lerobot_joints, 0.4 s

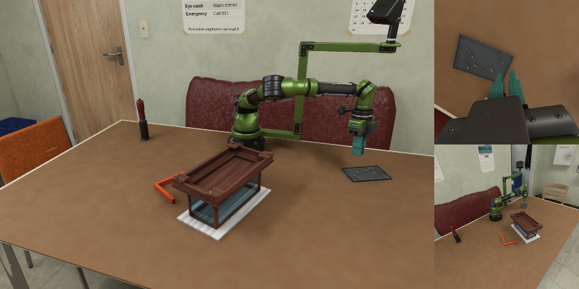R joints -28 63 85 94 141 -100 -88, 124 448 113, 10 6 -99, 86 -51 5, 12. Camera 1206 332 625, -84 -33 -43, -35 94 -3
{"j1.pos": -28.0, "j2.pos": 63.1, "j3.pos": 84.6, "j4.pos": 94.3, "j5.pos": 140.7, "j6.pos": -100.1, "j7.pos": -88.2, "grip.pos": 13}

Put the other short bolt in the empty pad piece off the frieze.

{"j1.pos": -34.9, "j2.pos": 73.3, "j3.pos": 82.2, "j4.pos": 89.4, "j5.pos": 136.1, "j6.pos": -98.6, "j7.pos": -94.9, "grip.pos": 13}
